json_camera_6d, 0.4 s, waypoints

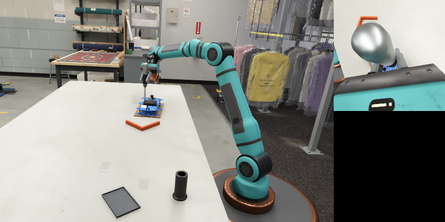R -147 -203 1598, -31 86 -41, -93 -17 33, 32. Base. Camera 534, 5 -94 -34
{"arm": {"position": [-0.147, -0.203, 1.598], "rotation": [-0.216, -0.483, -0.848, -0.927, -0.171, 0.333], "gripper": 0.032}, "base": [0.000, 0.000, 0.000]}

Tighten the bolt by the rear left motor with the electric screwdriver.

{"arm": {"position": [-0.145, -0.201, 1.599], "rotation": [-0.213, -0.483, -0.849, -0.927, -0.175, 0.332], "gripper": 0.000}, "base": [0.000, 0.000, 0.000]}
